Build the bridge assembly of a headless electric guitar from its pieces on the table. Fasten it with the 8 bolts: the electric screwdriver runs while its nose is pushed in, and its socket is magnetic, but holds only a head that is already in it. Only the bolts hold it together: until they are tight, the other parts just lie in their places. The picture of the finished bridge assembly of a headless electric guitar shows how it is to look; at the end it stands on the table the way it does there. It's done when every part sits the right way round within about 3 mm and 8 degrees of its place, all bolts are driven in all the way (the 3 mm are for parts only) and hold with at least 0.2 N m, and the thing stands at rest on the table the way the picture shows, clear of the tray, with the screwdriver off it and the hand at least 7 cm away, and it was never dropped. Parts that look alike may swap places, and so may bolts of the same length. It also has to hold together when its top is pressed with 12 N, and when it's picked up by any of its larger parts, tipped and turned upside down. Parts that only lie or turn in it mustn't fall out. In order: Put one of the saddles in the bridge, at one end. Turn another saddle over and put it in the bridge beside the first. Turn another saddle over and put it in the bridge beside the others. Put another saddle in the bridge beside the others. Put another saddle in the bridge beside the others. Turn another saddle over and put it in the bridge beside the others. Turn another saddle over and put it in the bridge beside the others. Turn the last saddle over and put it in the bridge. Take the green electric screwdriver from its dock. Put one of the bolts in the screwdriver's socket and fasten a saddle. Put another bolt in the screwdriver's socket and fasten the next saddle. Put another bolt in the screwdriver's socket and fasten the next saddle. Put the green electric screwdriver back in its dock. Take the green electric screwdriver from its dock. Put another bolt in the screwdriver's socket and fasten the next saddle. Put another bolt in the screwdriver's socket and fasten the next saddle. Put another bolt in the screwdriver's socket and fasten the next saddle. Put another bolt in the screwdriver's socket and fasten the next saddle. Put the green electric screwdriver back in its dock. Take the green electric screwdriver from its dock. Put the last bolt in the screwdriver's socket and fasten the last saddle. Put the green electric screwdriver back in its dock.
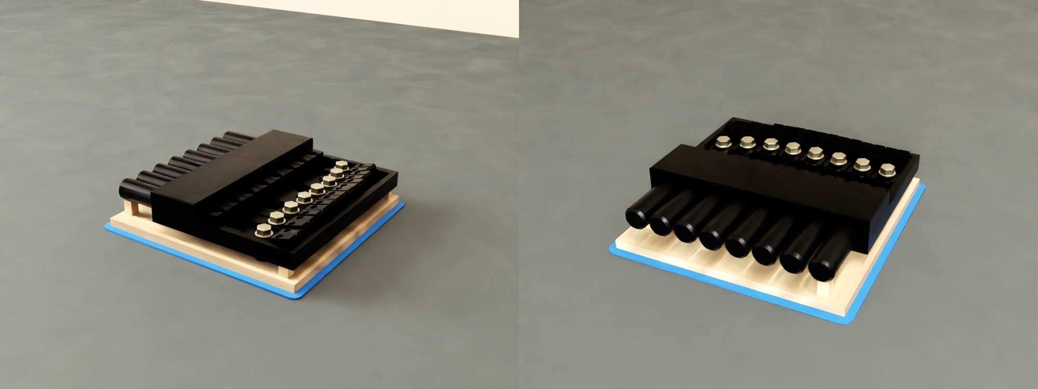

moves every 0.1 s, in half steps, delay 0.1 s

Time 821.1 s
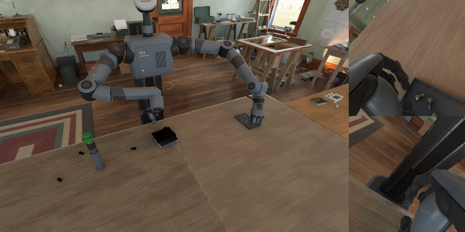C537 R461672468500600500469500595009t518528607i525563608m506544567r487540559e388604446 L619674460500600500514500599005t517469608i525439609m506456575r487460567e585585549

Ri500502501m500499507r500499507
Rm500501506
hold
hold
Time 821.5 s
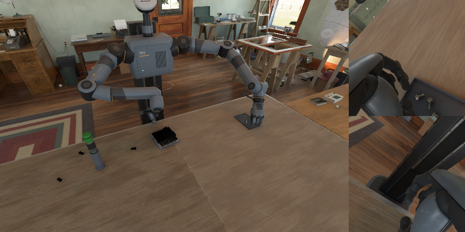C537 R461672468500600500469500595010t518527608i526565609m506543574r487540566e388604446 L619674460500600500514500599005t517469608i525439609m506456575r487460567e585585549

hold
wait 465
R503490499500496500500t500501500i500499500
R505470498500492500500t500504499i500497499m500500498r500501499
R511458494500484500500i500496499m500500497r500500497
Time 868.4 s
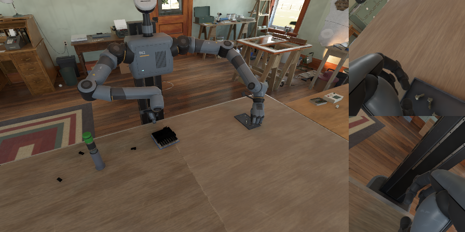C537 R461671468500600500467500594010t518528608i526565609m506544575r487540566e388604446 L619674460500600500514500599005t517469608i525439609m506456575r487460567e585585549

R518458493500474500500t500504499
R525468493499468502500m500500497r500500497
R527482492499466502500t500498501i500502501m500500503r500500503
R526492492500466500500
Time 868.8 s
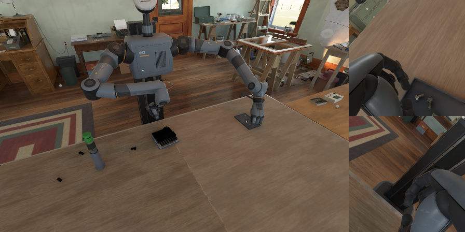C537 R465663466500600500449500586004t518532607i525561608m506544571r487540563e395601443 L619674460500600500514500599005t517469608i525439609m506456575r487460567e585585549

R525496493500464500500e551488488
R527498494500466500500m500500501e555474485
R527500492500466500500e557468486
R527500492500466500500e555466489
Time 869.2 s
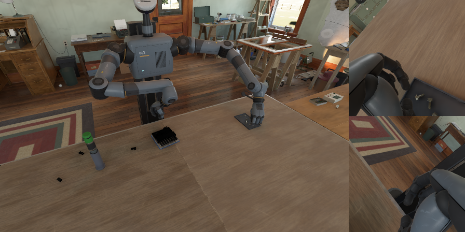C537 R471662464500600500429500570008t517529608i525563609m506544575r487540567e406599440 L619674460500600500514500599005t517469608i525439609m506456575r487460567e585585549

R527500492500466500500e556464492
R526500492500466500500e554464496
R526502492500466500500e553466499
R526512492498466499500e554470502
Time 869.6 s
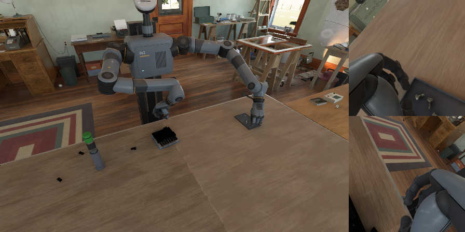C537 R477662462499600500413499549008t517529608i525563609m506544575r487540567e418591439 L619674460500600500514500599005t517469608i525439609m506456575r487460567e585585549

R526526490498466499500e550484505
R524536491500470500500
R518542495500478500500
R509534500501488498500
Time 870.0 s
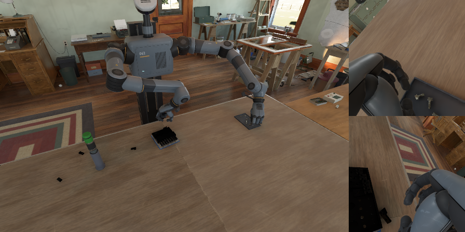C537 R482668460499600500404499528008t517529608i525563609m506544575r487540567e428588440 L620674460500600500514500599005t517469608i525439609m506456575r487460567e585585549

R503516499
R498504499498498499500
hold
hold
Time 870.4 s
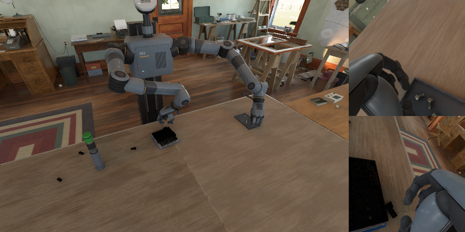C537 R483672460500600500403500524008t517529608i525563609m506544575r487540567e430591441 L619674460500600500514500599005t517469608i525439609m506456575r487460567e585585549

hold
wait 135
R501502498500502500500
R499506497
R500508496500504500500
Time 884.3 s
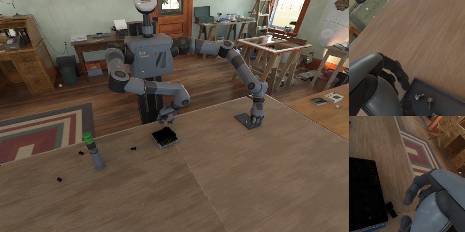C537 R483672460500600499403500525008t517529608i525563609m506544575r487540567e430591441 L619674460500600500514500599005t517469608i525439609m506456575r487460567e585585549

R498508495
R497508497500502500500
R497508497500502500500
R499508497500504500500
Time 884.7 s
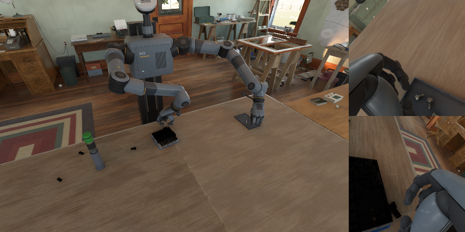C537 R482674459500600499404500527008t517529608i525563609m506544575r487540567e430592441 L619674460500600500514500599005t517469608i525439609m506456575r487460567e585585549

R500508496
R498508495500502500500
R500508496500502500500
R499508497
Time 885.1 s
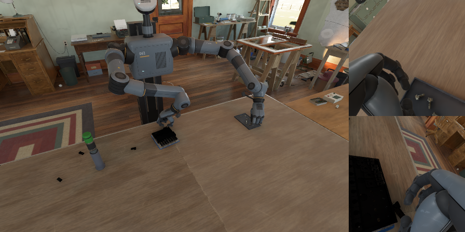C537 R482676458499600500404500529008t517529608i525563609m506544575r487540567e430593441 L619674460500600500514500599005t517469608i525439609m506456575r487460567e585585549

R500508500
R500508500
R500508500
R497508501
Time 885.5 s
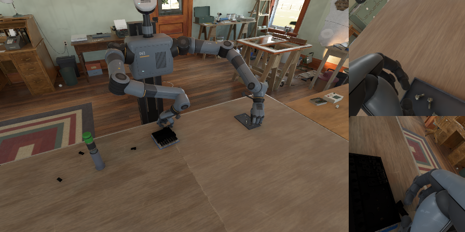C537 R482677458499600500404500529008t517529608i525563609m506544575r487540567e430594441 L619674460500600500514500599005t517469608i525439609m506456575r487460567e585585549

hold
R500504500
R500504500
hold
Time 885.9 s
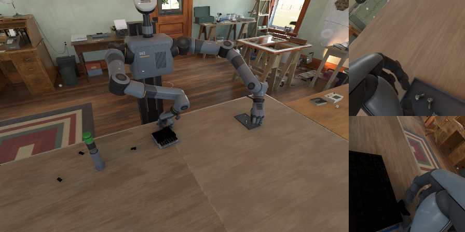C537 R482679458499600500404500529008t517529608i525563609m506544575r487540567e430594442 L619674460500600500514500599005t517469608i525439609m506456575r487460567e585585549

R500504500
R500504500
R500504500
R500500500
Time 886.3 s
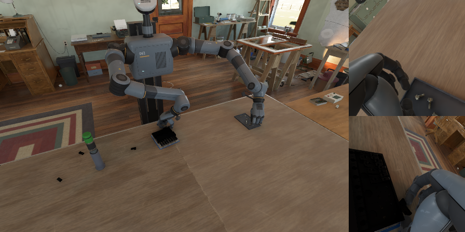C537 R482680458499600499404500529008t518529608i525563609m506544575r487540567e431595442 L619674460500600500514500599005t517469608i525439609m506456575r487460567e585585549

hold
hold
hold
hold
Rt499499500
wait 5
Rt501505500i500495500
R498498499
R498496499t500504500i499495500
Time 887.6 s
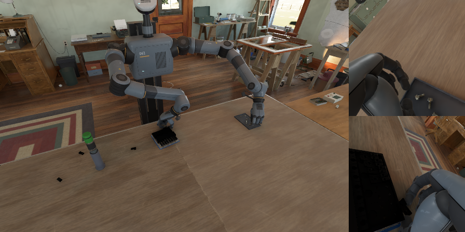C537 R482680458499600500404500529005t517531607i525561609m506544575r487540567e431595442 L619674460500600500514500599005t517469608i525439609m506456575r487460567e585585549

Rt500502500i500495500
Rt500502500i500495500
Rt500502500i500495500
Rt500503500i500495500
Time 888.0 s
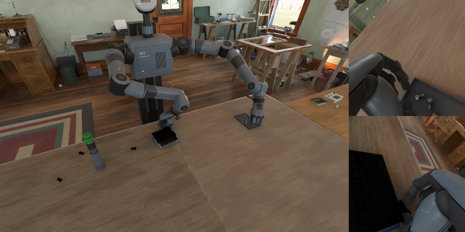C537 R482679457499600500404500529000t517534607i525555609m506544575r487540567e430595442 L619674460500600500514500599005t517469608i525439609m506456575r487460567e585585549

Rt500504500
Rt500504500
Rt500501499i500498498m500500499
Rt501502498i500496497m500500497r500500498
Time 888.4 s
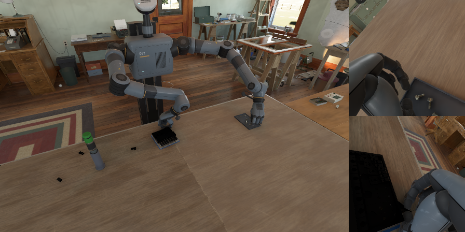C537 R482679457499600500404500529000t517537608i524552610m506544575r487540567e430595442 L619674460500600500514500599005t517469608i525439609m506456575r487460567e585585549

Rr500500497
Rt501503498i500496498m500500497
Rm500500497r500500497
Rm500500497r500500497
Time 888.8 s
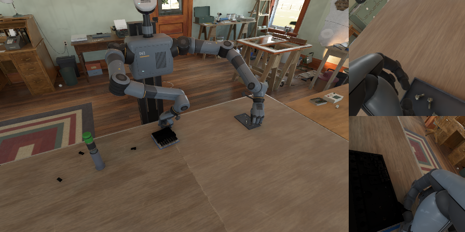C537 R482679457499600500404500529000t517537607i524551608m506544572r487540564e430595442 L619674460500600500514500599005t517469608i525439609m506456575r487460567e585585549

Rm500500497r500500497
Rm500500497r500500497
Rm500500497
Rm500500497r500501498
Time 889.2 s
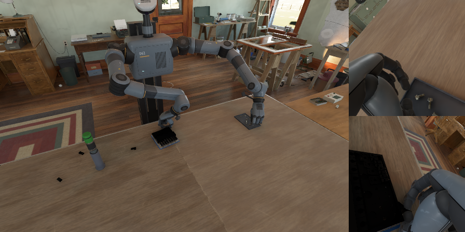C537 R482679457499600500404500529000t517537607i524551608m506544568r487540560e430595442 L619674460500600500514500599005t517469608i525439609m506456575r487460567e585585549

hold
Rr500501499
Rr500501499
hold
hold
hold
hold
Rt500503499
hold
hold
hold
hold
hold
hold
hold
hold
Rt501503499
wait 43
Ri500497499
hold
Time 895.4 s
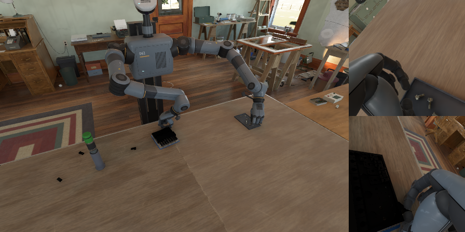C537 R482679457499600500404500529000t517537607i524551608m506544565r487542558e430595442 L619674460500600500514500599005t517469608i525439609m506456575r487460567e585585549

hold
hold
Rt501504499i500496498
hold
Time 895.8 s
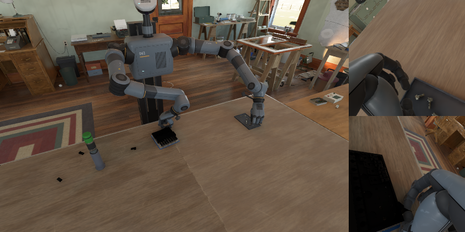C537 R482679457499600500404500529000t517537607i524551609m506544565r487542558e430595442 L619674460500600500514500599005t517469608i525439609m506456575r487460567e585585549

hold
hold
hold
hold
hold
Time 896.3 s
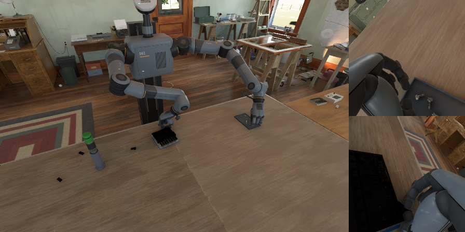C537 R482679457499600499404500529000t517537607i524551609m506544565r487542558e430595442 L619674460500600500514500599005t517469608i525439609m506456575r487460567e585585549

hold
hold
hold
hold
hold
hold
hold
hold
hold
Rt501503499
hold
hold
hold
hold
hold
hold
hold
hold
hold
hold
hold
hold
hold
hold
hold
hold
hold
hold
hold
hold
hold
hold
hold
hold
hold
hold
hold
hold
hold
hold
hold
hold
hold
Ri500496497
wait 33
R499500502t500503499
R499500506
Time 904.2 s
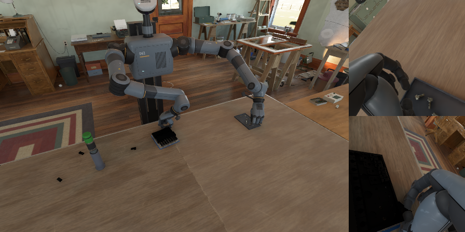C537 R482679457499600500404500529000t517537607i524551609m506544565r487542558e430595442 L619674460500600500514500599005t517469608i525439609m506456575r487460567e585585549

R499500508
R499500508
R499500506501502498500
R502500505501504498500
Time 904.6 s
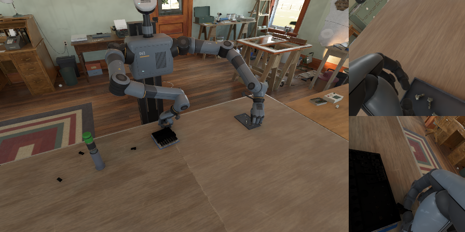C537 R482679459499600499404500529000t517537608i524551609m506544565r487542558e430595442 L619674460500600500514500599005t517469608i525439609m506456575r487460567e585585549

R504500506500508500500
R504500506500512500500
R507500505500516500500
R509500504500520500500
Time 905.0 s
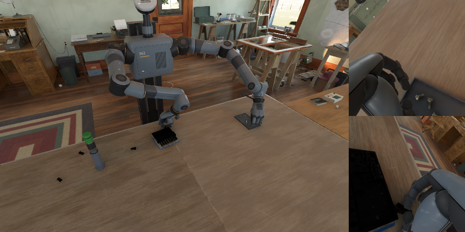C537 R482679460500600500406500534000t517537608i524551609m506544565r487542558e430596442 L619674460500600500514500599005t517469608i525439609m506456575r487460567e585585549

R508500506500522500500
R508500506500522500500
R511500505500524500500i500496498
R513500506500524500500
